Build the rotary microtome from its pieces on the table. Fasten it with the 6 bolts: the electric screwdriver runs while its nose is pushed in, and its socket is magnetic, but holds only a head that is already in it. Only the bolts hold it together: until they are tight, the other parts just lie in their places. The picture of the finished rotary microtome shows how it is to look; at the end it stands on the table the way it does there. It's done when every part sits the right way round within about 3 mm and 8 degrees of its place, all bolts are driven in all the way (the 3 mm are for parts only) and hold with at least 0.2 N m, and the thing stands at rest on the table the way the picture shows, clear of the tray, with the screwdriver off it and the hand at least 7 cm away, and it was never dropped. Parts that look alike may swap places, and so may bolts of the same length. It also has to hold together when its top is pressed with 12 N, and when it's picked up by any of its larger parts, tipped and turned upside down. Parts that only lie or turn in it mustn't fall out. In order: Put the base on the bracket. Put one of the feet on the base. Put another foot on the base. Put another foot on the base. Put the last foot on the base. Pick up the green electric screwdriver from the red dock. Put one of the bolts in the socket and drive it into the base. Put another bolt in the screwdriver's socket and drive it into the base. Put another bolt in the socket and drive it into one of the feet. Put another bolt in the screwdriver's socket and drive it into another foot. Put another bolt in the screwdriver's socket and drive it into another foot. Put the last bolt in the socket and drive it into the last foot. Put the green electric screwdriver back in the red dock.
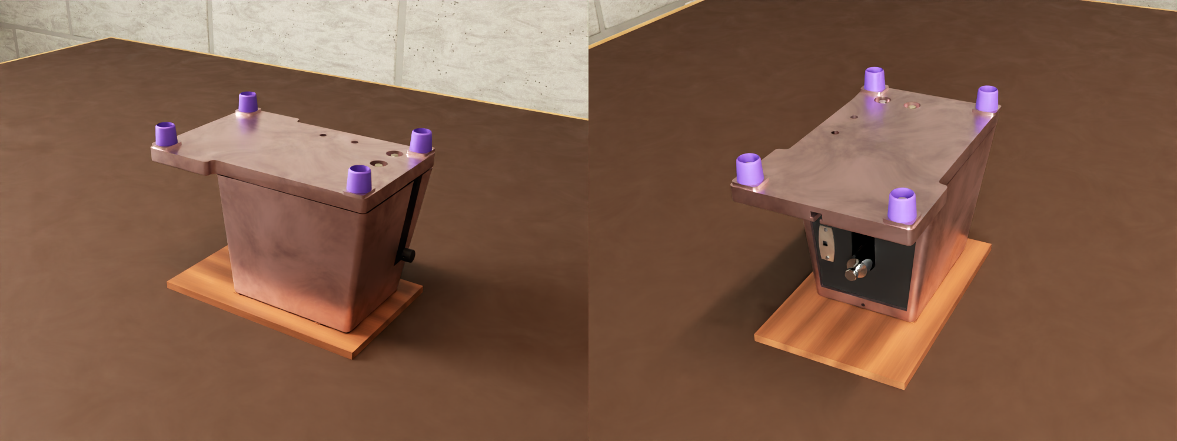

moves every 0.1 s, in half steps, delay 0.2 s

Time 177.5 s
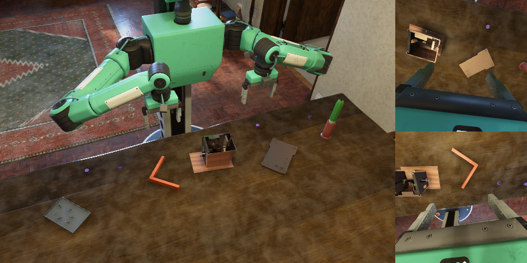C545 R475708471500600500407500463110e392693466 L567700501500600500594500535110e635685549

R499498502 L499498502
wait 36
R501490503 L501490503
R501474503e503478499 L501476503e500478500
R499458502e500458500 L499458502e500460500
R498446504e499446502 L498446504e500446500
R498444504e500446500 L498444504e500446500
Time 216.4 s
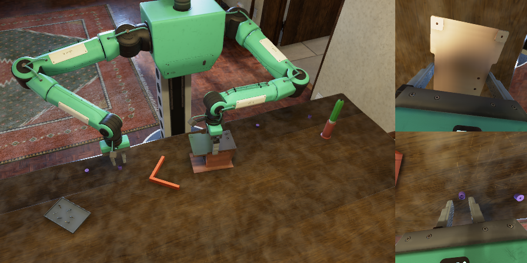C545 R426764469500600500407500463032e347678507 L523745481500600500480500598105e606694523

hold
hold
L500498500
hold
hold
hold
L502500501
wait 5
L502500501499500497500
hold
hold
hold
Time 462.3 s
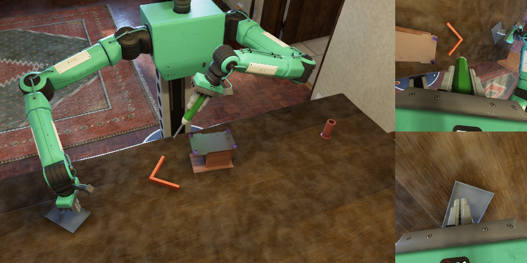C545 R398763412506600501506500400002e357685493 L503688470453587487416451477029e606673519

R562452549496424479500
R561456546492422477500
R559458545491422476500
R559460545489424476500
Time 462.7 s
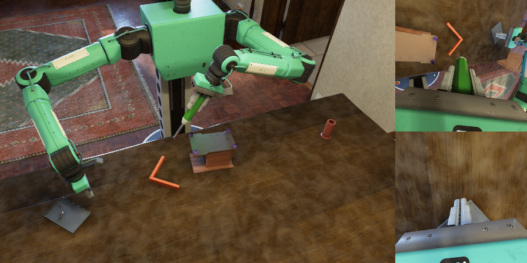C545 R411753422518598504555494417002e353682498 L503688470453587487416451477029e606673519

R557458544485424474500
R554460545481426472500
R556460546479428473500
R558462547477428473500e496490505
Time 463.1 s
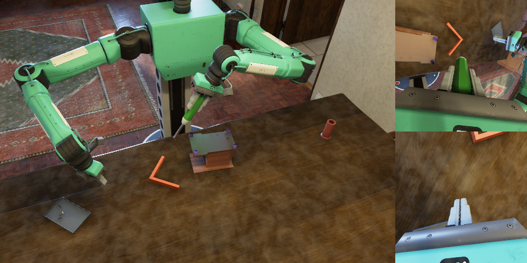C545 R423745431531595509588475459002e351681501 L503688470453587487416451477029e606673519

R560462543475428472500
R559464541471430470500
R559466541469430471500
R559466541467432470500
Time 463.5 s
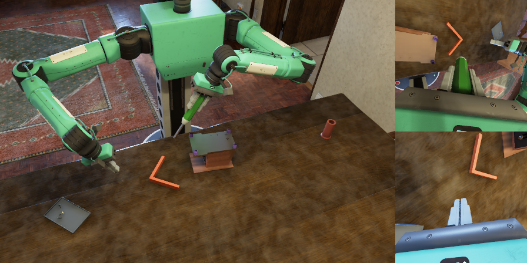C545 R435738440544589513588455513002e349679503 L503688470453587487416451477029e606673519

R562468538465434470500
R562468538463436469500
R564468539461438468500
R564470539458438467500
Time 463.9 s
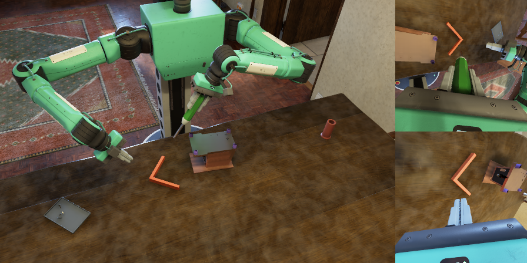C545 R446732447554583516564448557002e349679503 L503688470453587487416451477029e606673519

R564474539456440466500
R568474538454442465500
R574476541453444467500
R577480540455452468500
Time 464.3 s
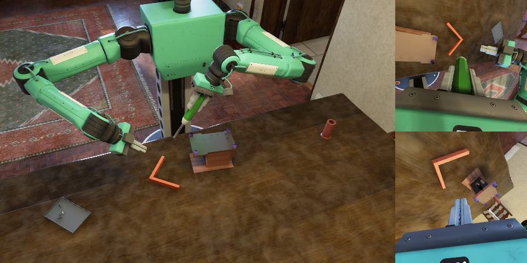C545 R460726455566573519513464592002e350681502 L503688470453587487416451477029e606673519

R575488539462460473500e523518473
R568496534472470479500
R553506523481484488500
R539512517492492494500
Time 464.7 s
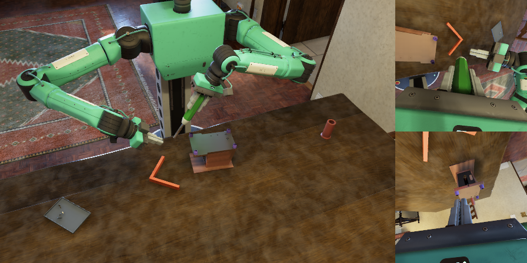C545 R476723463574564522477493597002e354684498 L503688470453587487416451477029e606673519

R521510511
R510506507
R505502504
hold
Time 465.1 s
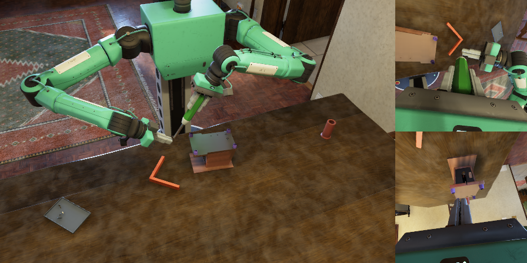C545 R482725466575562523471500596002e357688494 L503688470453587487416451477029e606673519

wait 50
L500498504
hold
L498498506
L498498506
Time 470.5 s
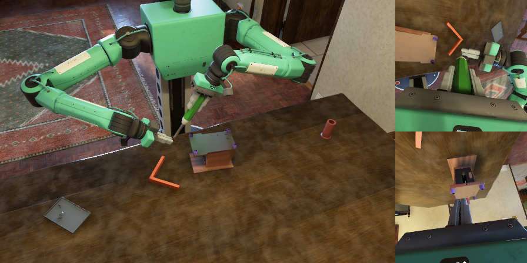C545 R483725466575562523471500596002e358688493 L503688470453587487416451477029e606673519

L496500505
L497502503
L497504503
L497506503
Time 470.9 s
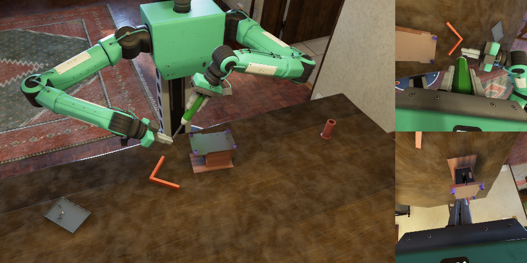C545 R483725466575562523471500596002e358688493 L503688471453587487416451477029e606673519

L494506504
L494506504
L494508504
L495508502501500503500
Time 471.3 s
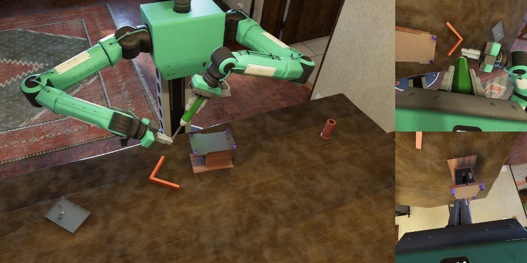C545 R483726466575563523471500596002e358688493 L502690470453587487416451477029e605674519

L495506502
L494506504
hold
hold
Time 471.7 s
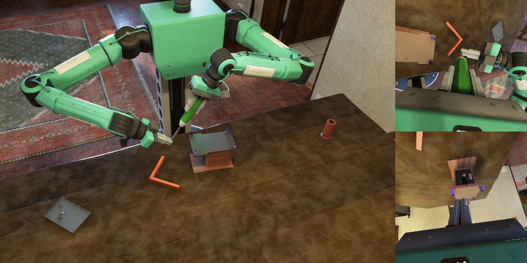C545 R482726466574563522471500596002e358688494 L501691470452587487416451476029e605675518

L498502504
L498500504
L500498504
L500496504
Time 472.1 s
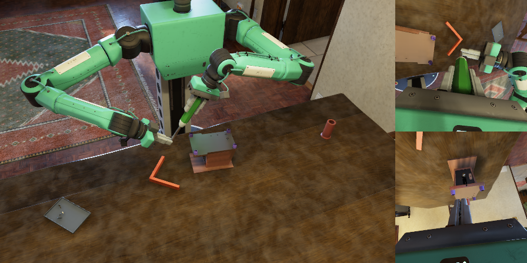C545 R482726466574563522471500596002e358688494 L501691470453587486416451476029e605675518

L502496505
L500496504
hold
hold
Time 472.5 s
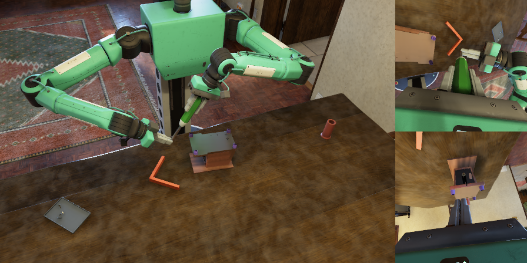C545 R482726466575563522471500596001e358688493 L501691470453587487416451476029e605675518

hold
L500498504
hold
hold
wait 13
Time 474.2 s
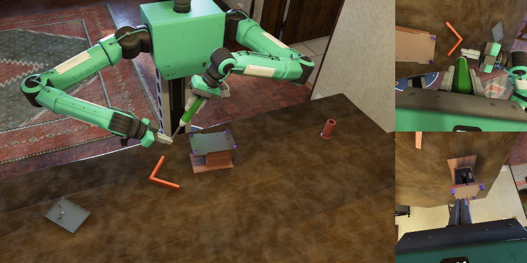C545 R483726466575563523471500596001e358688493 L501690470453587486416451476029e605675519

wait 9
R503498503498500499514
R503498503498500499513
hold
R501498503
hold
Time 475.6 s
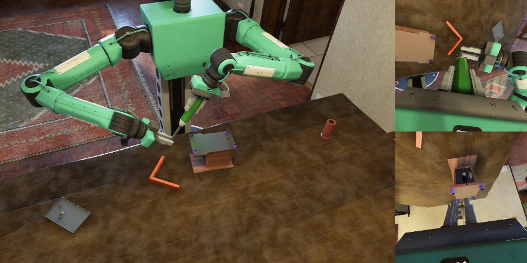C545 R483726466575562522471501596014e358688493 L501691471452587487416451476029e605675518

hold
R497496501
R491490500
R478484495504504502500 L509494504501500498500
R464482489508510506500 L522488505500500496500
R447488481519518512500 L541484507502500490500
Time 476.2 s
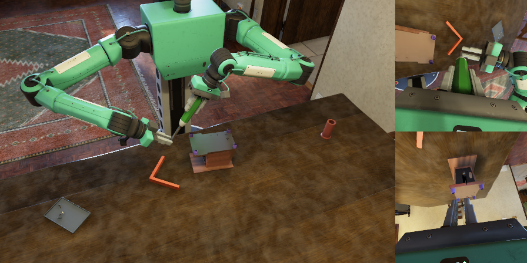C545 R482725465575562522471500596014e357688494 L501691470452587487416451476029e605675518

R435496479531530520500 L559482510505500485500
R430504476541540526500 L570482509506500481500
R430514474546548529500 L572484509507500479500
R436518472547554531500 L573488508506500476500
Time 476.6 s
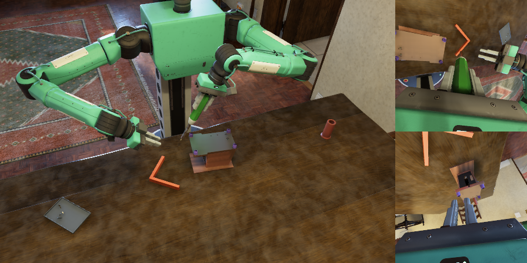C545 R470723461572566521489482598014e353683499 L510688471460591490412459475029e607671520

R438520473547556531500 L575494508506500476500e517468516
R439520474546558531494e494490508 L575496508506500476500
R439520476545560532500 L573500508508498477500
R439520474543562532500 L569504508508500477500
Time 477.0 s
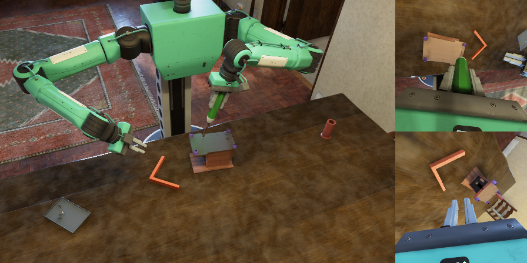C545 R458726455565573519526455585014e349680503 L523687472474596493407473474029e612665524

R439524474541562531500 L569512508508500477500e514470517
R441524475537564529500 L562514507505500478500e515462520
R440522476536566528500 L554520506505500485500
R440522476536566528500 L539524506502500490500
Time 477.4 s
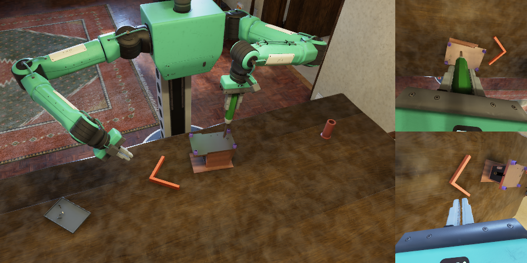C545 R445731449556581517568444548006e348678505 L538689473490600499404491473029e615660527

R443524475534568528500 L524524506
R443524475532570527500 L509518504501500498500
R443522475530570526500 L503510503501500498500
R441524475527570527500 L499502502
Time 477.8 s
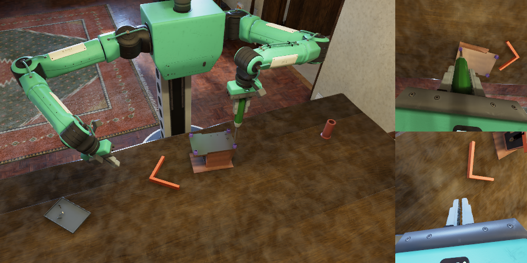C545 R433737443546587514589454495006e347677507 L546694474499600501404499473029e619659530

R441526475524572526500 L501500503
R441526475522574525500
R443526475520574524500
R446526474518574523500
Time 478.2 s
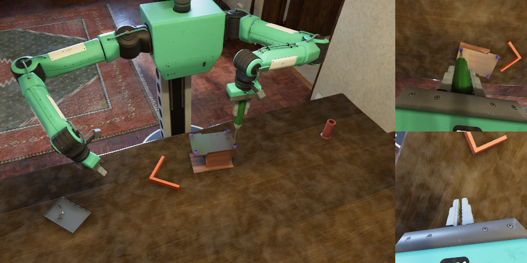C545 R418743437535593511575479438006e347677507 L546696474500600501404500473029e619659530

R444528474518576523500
R442528473515576522500
R441530475513576521500
R442528477510578522500
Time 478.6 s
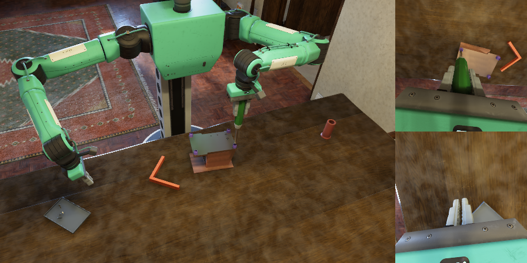C545 R406749431524597508533500406006e347678507 L547696474500600501404500473029e619660530

R442528477508578521500
R443530475505578519500
R443532475503578519500e508504486
R443532475501574518500
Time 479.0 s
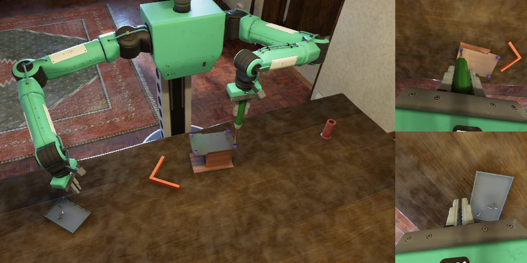C545 R395755426515599505485507401006e348679506 L547696474500600501404500473029e619660530

R442530473500568515500
R450528479499556513500
R462520486499538508500
R477510492498520506500
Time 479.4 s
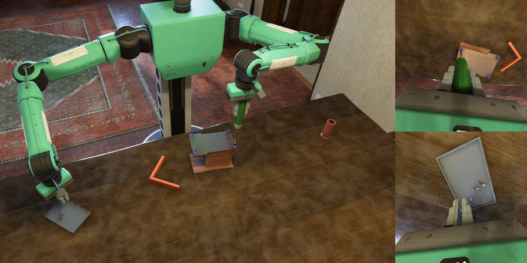C545 R382763420504600502432504427006e349680503 L547696474500600501404500473029e619660530

R492502499499508502500
R499498502
hold
hold
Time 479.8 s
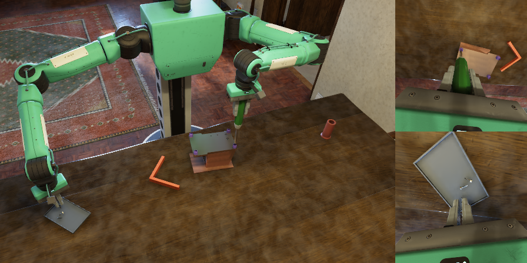C545 R378766418501600501423501437006e350682502 L547696474500600501404500473029e619660530

hold
hold
hold
hold
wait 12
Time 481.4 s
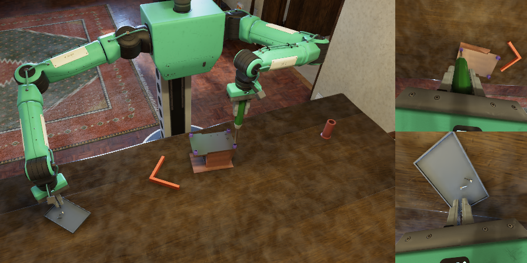C545 R378766418501600501423501436006e350682502 L547696474500600501404500473029e619660530

hold
hold
hold
hold
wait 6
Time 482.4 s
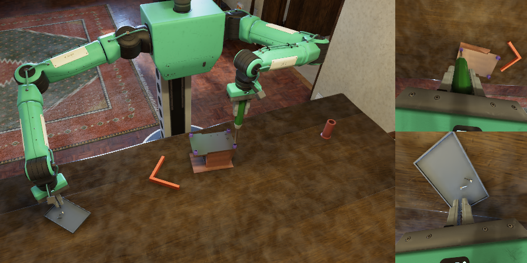C545 R378766418501600501423501436006e350682502 L547696474500600501404500473029e619660530

L501500503
L501504503
L501506503
L501506503
L500506504
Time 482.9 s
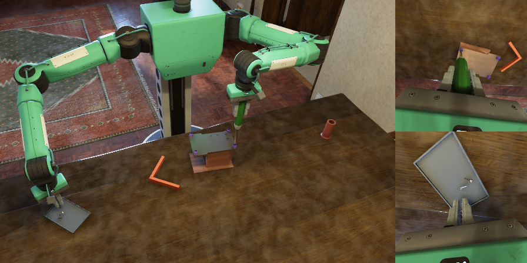C545 R378766418501600501423501436006e350682502 L547697474500600501404500473029e619660530

L500506504e500500500
L501506503
L501506503
L501496503
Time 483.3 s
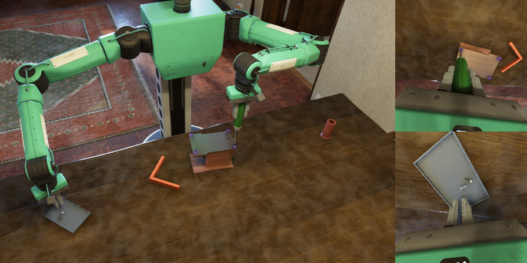C545 R378766418501600501423501436006e350682502 L546699474500600501404500473029e619661531

hold
hold
hold
hold
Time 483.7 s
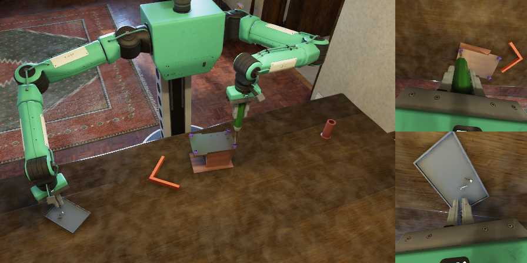C545 R378766418501600501423501436006e350682502 L546699474500600501404500473029e619661530

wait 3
L503498503
L502500505
L500504504
L500506504
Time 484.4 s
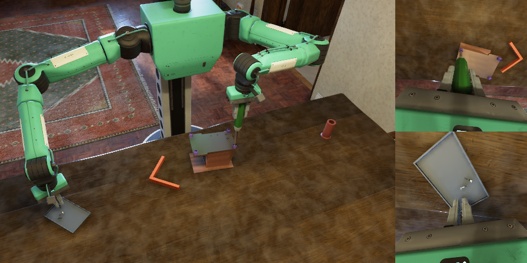C545 R378766418501600501423501436006e350682502 L547699474500600501404500473029e619661531

L501508503
L501506503
L500506504
L501496503
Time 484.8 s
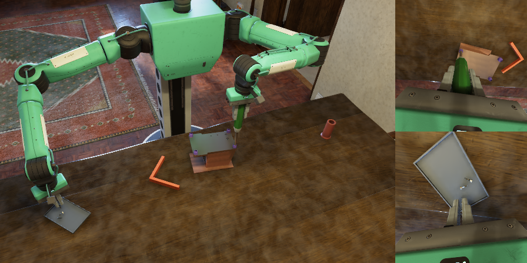C545 R378766418501600501423501436006e350682502 L547701474500600501404500473029e619662531

L501496503
hold
hold
hold
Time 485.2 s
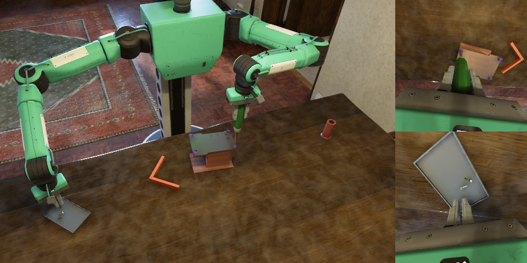C545 R378766418501600501423501436006e350682502 L546701474500600501404500473029e619662531

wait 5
L500496504
L500494504
L501492503
L502492501
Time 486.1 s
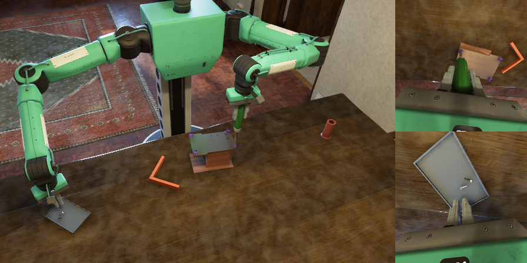C545 R378766418501600501423501436006e350682502 L546701474500600501404500473029e619662531

L500494500
hold
L501500503
L501502503
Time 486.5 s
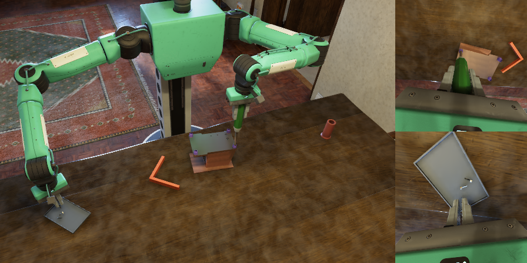C545 R378766418501600501423501436006e350682502 L546700474500600501404500473029e619662530

L501502503
hold
L501498503
hold
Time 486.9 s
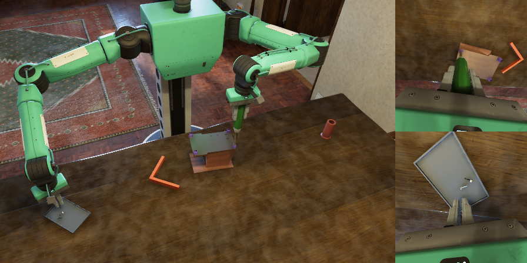C545 R378766418501600501423501436006e350682502 L546701474500600501404500473029e619662530

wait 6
L504498502
L504498500
L506500502
L504498506
L501498507
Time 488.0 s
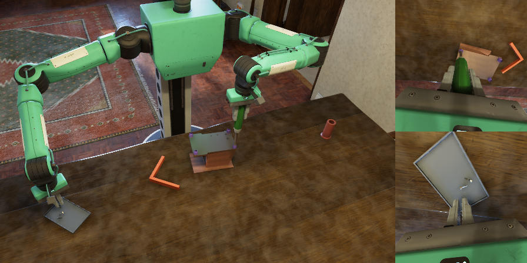C545 R378766418501600501423501436006e350682502 L547701473499600501404500473029e619662530

L499498506
L496498505
L494498504
L497498501
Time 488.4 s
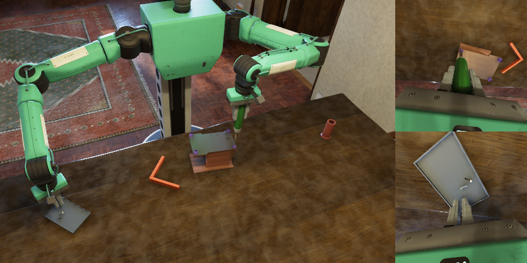C545 R378766418501600501423501436006e350682502 L547701474499600501404499473029e619662531

L500498500
L504498500
hold
L506498502
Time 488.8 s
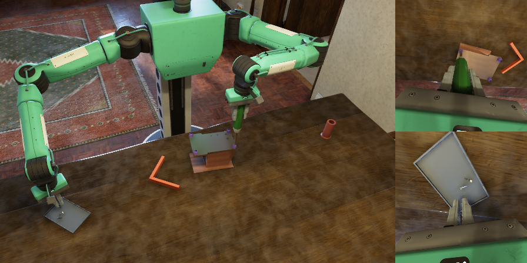C545 R378766418501600501423501436006e350682502 L546701473500600501404500473029e619662530

L504498506
hold
L501498507
L499498506
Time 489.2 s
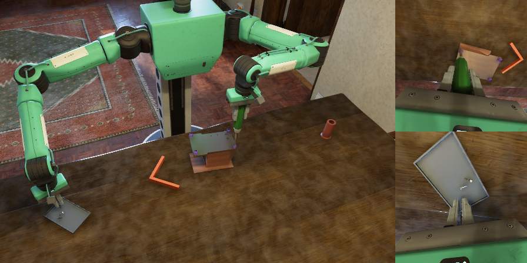C545 R378766418501600501423501436006e350682502 L547701474499600501404500473029e619662530

hold
L499498502
L498498499
L500498500
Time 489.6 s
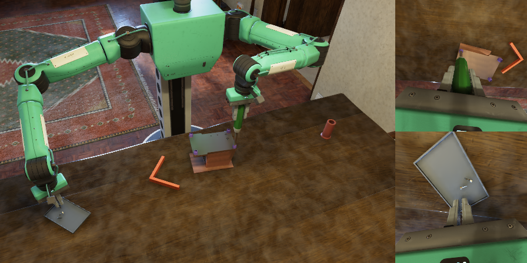C545 R378766418501600501423501436006e350682502 L546701474500600500404500473029e619662531

hold
L503498503
hold
hold
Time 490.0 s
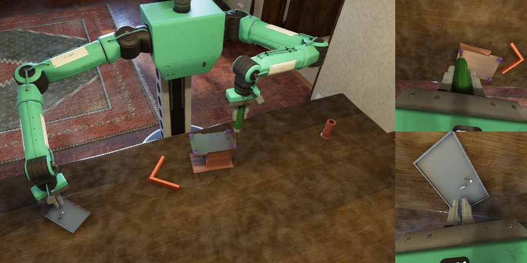C545 R378766418501600501423501436006e350682502 L546701473500600501404500473029e619662530

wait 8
L502500505
L503504503
L501506503
L501506503
